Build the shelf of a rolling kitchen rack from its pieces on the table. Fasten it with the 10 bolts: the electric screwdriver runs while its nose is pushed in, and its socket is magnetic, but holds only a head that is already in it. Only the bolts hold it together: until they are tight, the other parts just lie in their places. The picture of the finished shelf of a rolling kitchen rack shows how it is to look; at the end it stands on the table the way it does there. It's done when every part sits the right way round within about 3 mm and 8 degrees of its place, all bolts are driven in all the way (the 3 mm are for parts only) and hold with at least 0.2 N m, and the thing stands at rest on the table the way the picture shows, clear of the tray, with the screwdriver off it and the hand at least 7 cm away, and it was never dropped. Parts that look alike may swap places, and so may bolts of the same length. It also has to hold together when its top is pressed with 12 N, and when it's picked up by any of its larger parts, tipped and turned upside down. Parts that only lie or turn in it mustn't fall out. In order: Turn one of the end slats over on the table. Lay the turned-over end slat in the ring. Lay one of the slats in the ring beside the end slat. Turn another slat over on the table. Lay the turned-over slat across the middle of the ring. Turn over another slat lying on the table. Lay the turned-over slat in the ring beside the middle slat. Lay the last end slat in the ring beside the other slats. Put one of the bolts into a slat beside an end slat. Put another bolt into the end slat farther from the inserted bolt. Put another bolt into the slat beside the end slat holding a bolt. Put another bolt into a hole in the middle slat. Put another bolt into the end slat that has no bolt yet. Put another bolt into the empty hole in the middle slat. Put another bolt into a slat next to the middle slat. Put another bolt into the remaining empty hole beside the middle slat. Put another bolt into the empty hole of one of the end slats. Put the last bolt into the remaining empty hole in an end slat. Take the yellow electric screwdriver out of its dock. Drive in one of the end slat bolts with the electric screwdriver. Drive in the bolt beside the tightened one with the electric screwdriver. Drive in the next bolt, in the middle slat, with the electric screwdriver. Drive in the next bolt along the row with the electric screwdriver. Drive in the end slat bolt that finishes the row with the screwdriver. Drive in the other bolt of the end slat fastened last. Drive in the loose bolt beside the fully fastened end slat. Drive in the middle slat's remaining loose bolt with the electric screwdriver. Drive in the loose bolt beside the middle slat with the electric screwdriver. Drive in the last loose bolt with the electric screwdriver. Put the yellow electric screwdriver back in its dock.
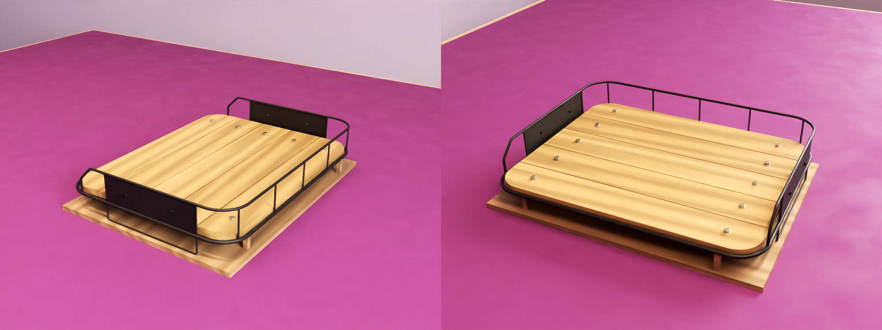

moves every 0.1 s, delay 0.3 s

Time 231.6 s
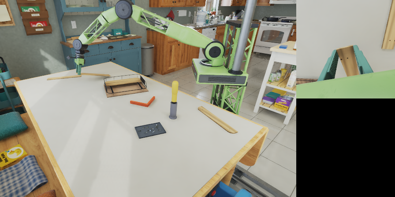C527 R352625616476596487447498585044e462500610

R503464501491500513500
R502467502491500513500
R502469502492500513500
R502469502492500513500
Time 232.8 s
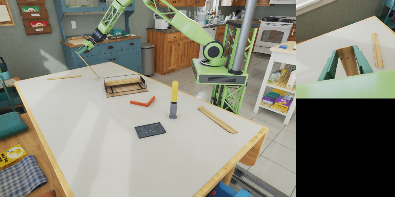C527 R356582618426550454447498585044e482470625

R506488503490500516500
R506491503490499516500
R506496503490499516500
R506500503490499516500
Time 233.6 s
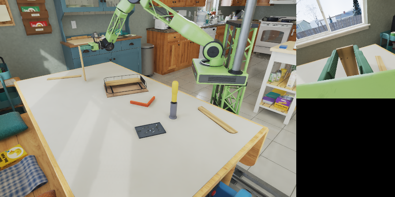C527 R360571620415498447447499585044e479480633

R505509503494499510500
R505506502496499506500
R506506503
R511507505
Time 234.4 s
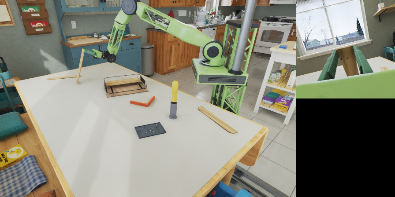C527 R367577623420467450447499585044e470497638

R519519511510499484500
R518519511510499483500
R517519511510500483500
R516519510511500483500
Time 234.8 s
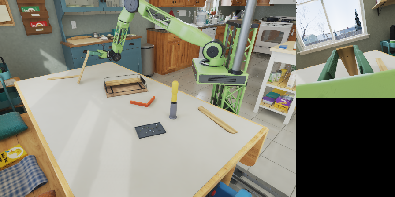C527 R376583630416483448447499585044e477490645

R516520510510500484500
R517521510510500484500
R516521509510500483500
R515520508510500483500
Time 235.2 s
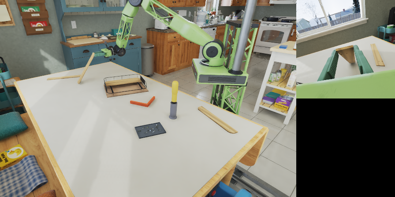C527 R383590634416508447447499585044e483482648

R515520508510500483500
R515520509510500483500
R514521509510500484500
R513522508510500484500
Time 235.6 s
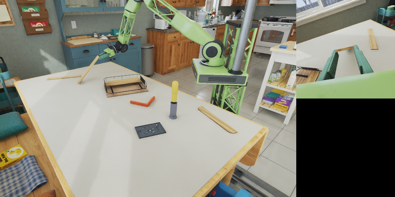C527 R391600639421537451447499585044e489473648

R513523508510500483500
R513524507511500483500
R511524507510500484500
R510524506510500484500
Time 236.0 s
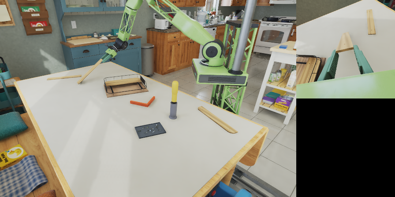C527 R397608643431558457447499585044e491470647

R510525506510500483500
R510524505510500484500
R508522504509500486500
R507519503508500487500
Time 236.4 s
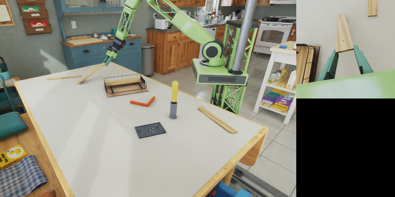C527 R402619646447578467446499584044e490470644

R506517503507500488500
R506517503507500489500
R505517502507500489500
R505518501507500488500
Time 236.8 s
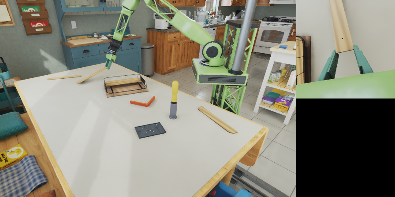C527 R406629649466592480446499584044e485473639

R504519502507500488500
R504519503507500488500
R504521503507500488500
R503522503507500489500
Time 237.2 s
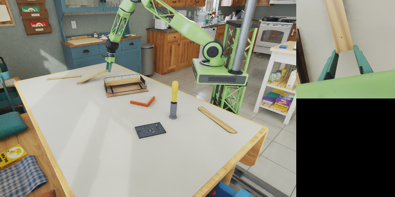C527 R408635650479597488446499584044e481477636

R502519502506500492500
R502514501504500495500
R501507500
R501505499
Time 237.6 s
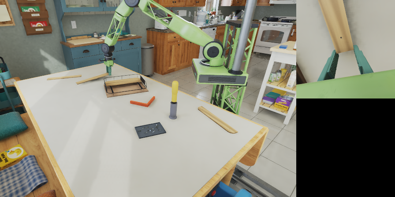C527 R409644652495600498446499584044e475485633

hold
hold
R500500500
hold
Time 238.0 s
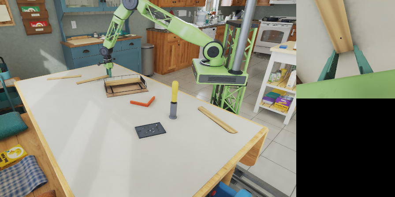C527 R409648652500600502446498584044e473489632

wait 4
R500500500500500500514
R500500500500500500508
hold
hold
R500500500
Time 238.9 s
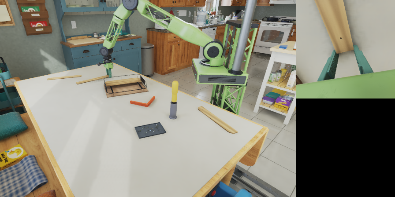C527 R409648652500600502446498584047e473489632

R500499500
R500496500
R500493500
R501493500
R500495500
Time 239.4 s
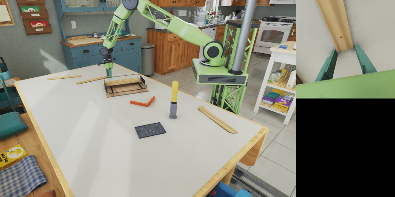C527 R410648652500600502446498584052e473489632

R496496498500500500504
R491497494
R483498489
R475497485
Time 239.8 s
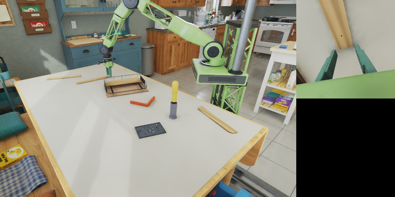C527 R410645652500600502446498584052e474487632

R469497481
R465497479
R469497483500500500500
R479498488
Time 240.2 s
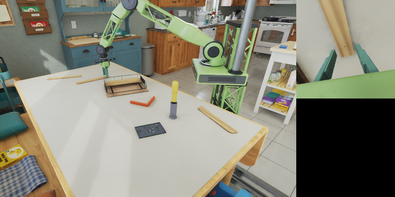C527 R399643646500600502446498584056e470490626

R489499493
R495499496
hold
hold
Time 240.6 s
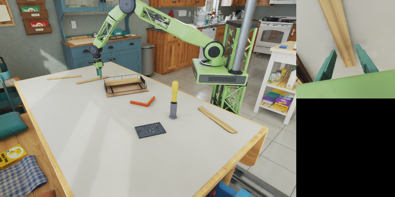C527 R390643640500600502446498584056e467494622

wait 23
R500501500500500500496
R500503499
R500505499
R500507499500500500506
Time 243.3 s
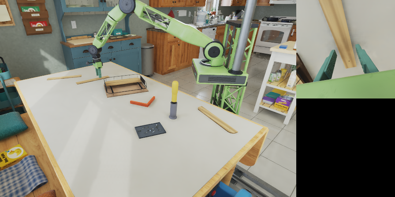C527 R389642639500600502446498584056e467495621

R500509499
R500509499500499500515
R500507500
R500504500500500500500
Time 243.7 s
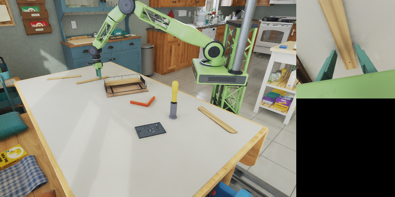C527 R389644639500600502446498584052e466496621

R500503500500500500484
hold
R500501500500500500460
R501500500500501500460
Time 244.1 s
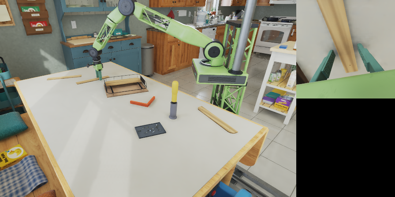C527 R389647639500600502445498584067e465498621

R500500500500500500490
R500500500500500500490
R500500500500500500490
hold
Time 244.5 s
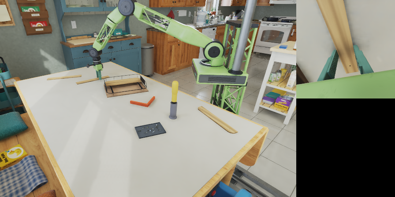C527 R389648639500600502446498584044e465498621

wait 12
R500498500
R500496500
R500489500
R500481500
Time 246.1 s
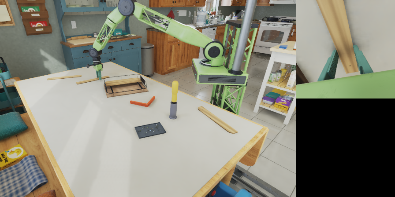C527 R389648639500600502445498584044e465498621

R501472500
R501467499
R500470499
R499478500
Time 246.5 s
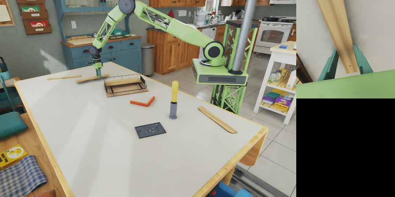C527 R389642639500600502445498584044e467495621

R499484500
R499485500
R500478500
R501470500
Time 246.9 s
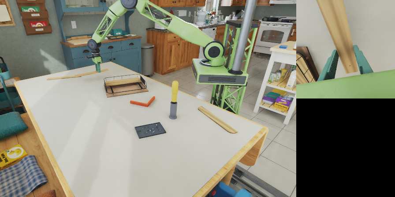C527 R389630639500600502445498584044e471487620

R501471500
R500479501
R499489501
hold
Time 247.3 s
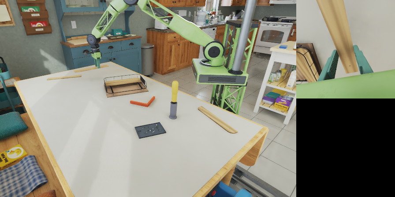C527 R390620639500600502445498584044e474481619

R500499500
hold
hold
hold
